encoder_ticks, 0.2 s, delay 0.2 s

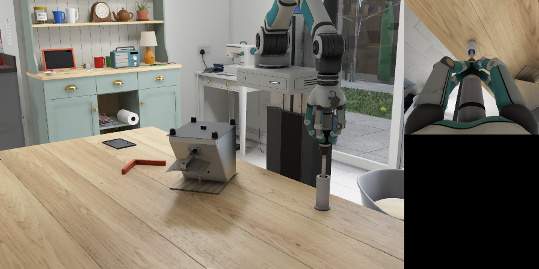R joints -62 47 77 0 56 152, 365 570 222, 0 0 -100, 0 -100 0, 26, tips 0 -20 146, 19 -7 146, 13 17 147, -13 17 147, -19 -7 147. Torso joints 750. Base. Camera 1396 1487 571, -54 -81 -24, -83 56 -2
1344,2585,2920,2051,2686,3774,26,0,-20,146,19,-7,146,13,17,147,-13,17,147,-19,-7,147,750,0,0,2048

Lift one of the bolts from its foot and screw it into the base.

1345,2547,2907,2050,2739,3774,11,0,-1,135,-8,3,128,-6,-6,129,5,-6,129,9,4,128,750,0,0,2048
